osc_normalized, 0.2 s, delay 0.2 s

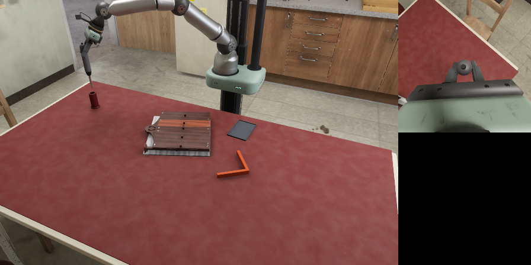R 604 -542 1068, 43 -39 -82, -68 -73 0, 31. Base. Camera 1690 539 1616, -75 -32 -58, -40 92 0

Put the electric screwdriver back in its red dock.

[0.000, -0.001, -0.181, 0.000, 0.000, 0.000, 1.00, 0.000, 0.000, 0.000]
